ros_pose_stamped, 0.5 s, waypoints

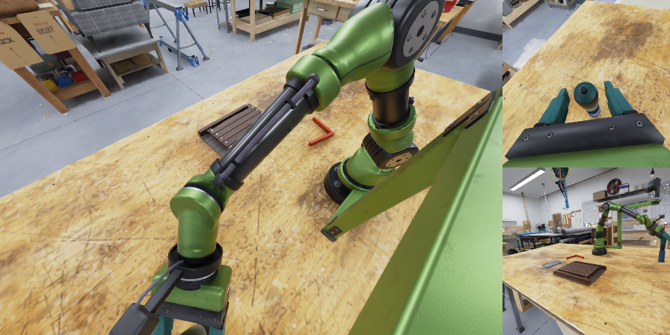R 39 569 190, -47 61 -64, 79 61 0, 66. Camera 32 450 536, 41 -40 -82, -69 -72 0
pose: {position: {x: 0.0388, y: 0.5686, z: 0.1901}, orientation: {x: -0.401, y: -0.813, z: -0.185, w: 0.379}}
gripper: {position: 0.0661}

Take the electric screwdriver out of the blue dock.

pose: {position: {x: 0.0271, y: 0.5853, z: 0.1721}, orientation: {x: -0.401, y: -0.813, z: -0.187, w: 0.379}}
gripper: {position: 0.0261}
